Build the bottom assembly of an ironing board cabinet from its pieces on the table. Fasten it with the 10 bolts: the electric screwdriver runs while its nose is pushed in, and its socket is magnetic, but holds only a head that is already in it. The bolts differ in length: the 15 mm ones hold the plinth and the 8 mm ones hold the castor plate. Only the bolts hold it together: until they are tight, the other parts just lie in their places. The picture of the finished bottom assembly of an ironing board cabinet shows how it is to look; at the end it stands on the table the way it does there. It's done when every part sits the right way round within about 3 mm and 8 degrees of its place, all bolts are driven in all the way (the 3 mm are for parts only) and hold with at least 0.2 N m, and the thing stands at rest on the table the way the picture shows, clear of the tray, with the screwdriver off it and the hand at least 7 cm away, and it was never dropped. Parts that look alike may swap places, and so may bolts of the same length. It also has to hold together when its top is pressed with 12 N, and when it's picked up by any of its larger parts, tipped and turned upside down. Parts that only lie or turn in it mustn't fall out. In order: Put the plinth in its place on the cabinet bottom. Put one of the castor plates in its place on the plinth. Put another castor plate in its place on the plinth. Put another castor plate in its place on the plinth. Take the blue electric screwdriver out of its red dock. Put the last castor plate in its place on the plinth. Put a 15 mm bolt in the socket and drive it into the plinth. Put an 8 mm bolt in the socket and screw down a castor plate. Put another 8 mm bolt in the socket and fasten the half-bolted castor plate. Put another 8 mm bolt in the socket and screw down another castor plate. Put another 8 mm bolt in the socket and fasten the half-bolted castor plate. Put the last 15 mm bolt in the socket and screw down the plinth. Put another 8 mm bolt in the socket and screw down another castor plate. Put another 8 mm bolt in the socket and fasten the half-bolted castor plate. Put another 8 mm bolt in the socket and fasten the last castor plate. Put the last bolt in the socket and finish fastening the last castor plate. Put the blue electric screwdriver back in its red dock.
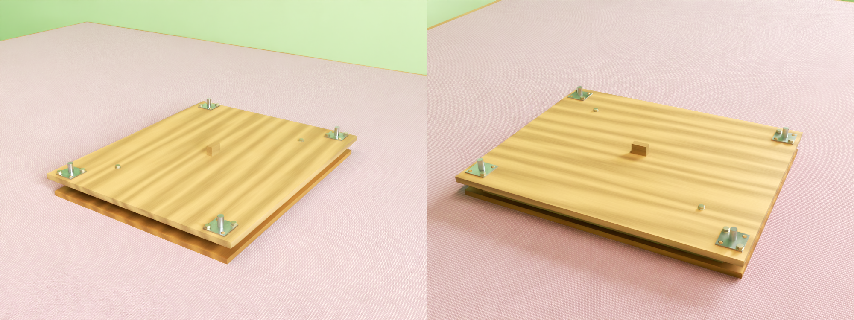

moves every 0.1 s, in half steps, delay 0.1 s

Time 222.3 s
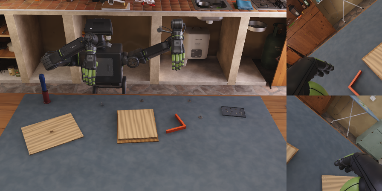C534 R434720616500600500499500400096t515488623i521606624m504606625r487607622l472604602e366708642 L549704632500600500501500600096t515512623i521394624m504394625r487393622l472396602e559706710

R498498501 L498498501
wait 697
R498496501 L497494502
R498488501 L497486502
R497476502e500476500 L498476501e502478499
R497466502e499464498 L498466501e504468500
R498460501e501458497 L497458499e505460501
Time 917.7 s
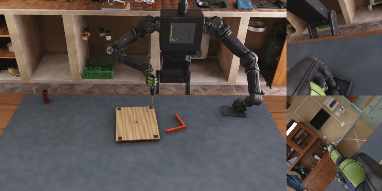C534 R531734630576497435435491425000t565595580i522545572m505544573r489541573l471545571e453731724 L667797640514598516560504420000t517464606i518442608m507456574r490460566l479461560e676720676

L499500503
L499502503
L499504503
Lt500501501
hold
hold
Lt500502502
hold
hold
hold
hold
hold
Lt500501502
hold
hold
Lt500501501
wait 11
Lt499501500
hold
hold
L499500503t500501501
Li500501500
L499498503m500500499r500500499l500500499
Lm500500498r500500498
Lt500500501l500500498
hold
hold
hold
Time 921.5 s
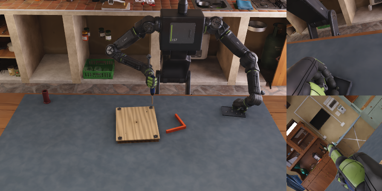C534 R531734630576497435435491425000t565595580i522545572m505544573r489541573l471545571e453731724 L667797640514598516560504420000t517464606i519443608m507456572r490460564l479461558e676720676

hold
hold
Lm500500499
hold
hold
hold
hold
hold
hold
hold
hold
hold
L501502502
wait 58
Lt501500500i500501500
Lt500499500r500500499
Li500501499m500500499r500499499l500499499
L499494503r500499498
L499500503m500500499
Ll501500499
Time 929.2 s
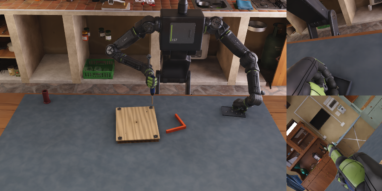C534 R531734630576497435435491425000t565595580i522545572m505544573r489541573l471545571e453731724 L667797640514598516560504420000t517462606i519445607m507456571r490459563l478460557e676720676

L498498501
L499494503
L499492503
L499492503i500501500m500500499
L498492501
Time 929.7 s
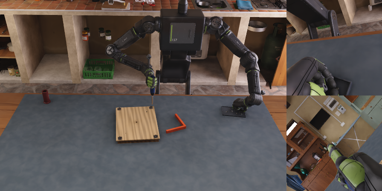C534 R531734630576497435435491425000t565595580i522545572m505544573r489541573l471545571e453731724 L667797640514598516560504420000t517462606i519445607m507456570r490459562l479460556e676720676

hold
L500494500499500498500t500499500
L501496502
hold
hold
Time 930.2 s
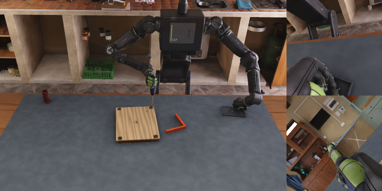C534 R531734630576497435435491425000t565595580i522545572m505544573r489541573l471545571e453731724 L667796640515598516560504420000t518461606i519446607m507456570r490459562l479460556e677720676

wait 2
L499494503
L498488501
L498488501
hold
Lm499500501
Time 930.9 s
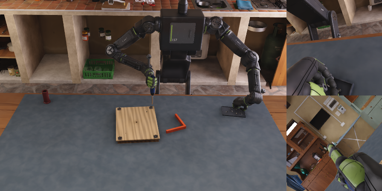C534 R531734630576497435435491425000t565595580i522545572m505544573r489541573l471545571e453731724 L666795640515598515560504420000t518461606i519446607m507456570r490459562l479460556e677719677

hold
Ll500500501
hold
hold
hold
Lr500500501
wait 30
Lt500501501i500499501m500500502r500501501l500501501
Lt500502501i500497501r500500502l500500502
Lm500500502l500500502
Lm500500502r500500502
L501496502t500501500m500500502l500501501
L500494500
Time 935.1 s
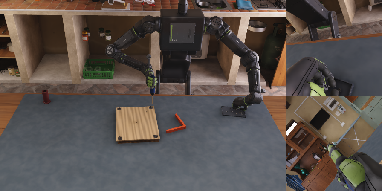C534 R531734630576497435435491425000t565595580i522545572m505544573r489541573l471545571e453731724 L667795640515598516560504420000t517463607i519443608m506457573r490459565l478460559e678719677

L497492499
L497492499
L499494498
L499494498
L497494499
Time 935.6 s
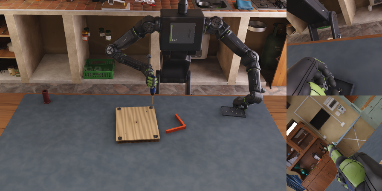C534 R531734630576497435435491425000t565595580i522545572m505544573r489541573l471545571e453731724 L666793639515598516560504420000t517463606i519443608m506457574r490460566l478461560e677719676

hold
hold
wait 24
L499496503
L499494503
L500494500
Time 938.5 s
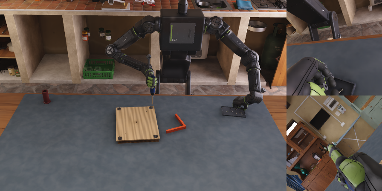C534 R531734630576497435435491425000t565595580i522545572m505544573r489541573l471545571e453731724 L666793639515598516560504420000t517463606i519443608m506457574r490460566l478461560e678719676

L498494501
L497496499
hold
L498500501501498502500
L498502501
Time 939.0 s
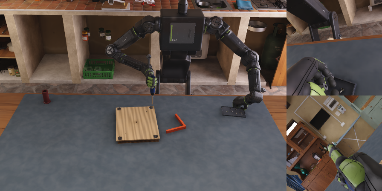C534 R531734630576497435435491425000t565595580i522545572m505544573r489541573l471545571e453731724 L666792639514598516560504420000t517463606i519442608m506457574r490460566l478461560e677719676

L498504501
L500504500
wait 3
L499498503
hold
hold
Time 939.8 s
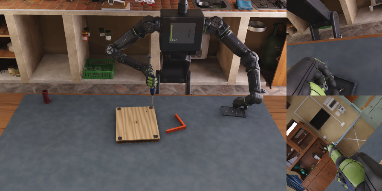C534 R531734630576497435435491425000t565595580i522545572m505544573r489541573l471545571e453731724 L666794639514598516561505421000t517463606i519442608m506457574r490460566l478461560e677719676

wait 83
L500500504
L504504507
L505508509
L504510507
L501510506
L499508503
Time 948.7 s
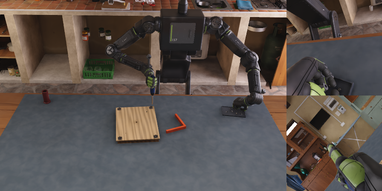C534 R531734630576497435435491425000t565595580i522545572m505544573r489541573l471545571e453731724 L667796640514598516561505421000t517463606i519442608m506457574r490460566l478461560e677720676

L498508501
L498506501499500498500
L499504503
hold
hold
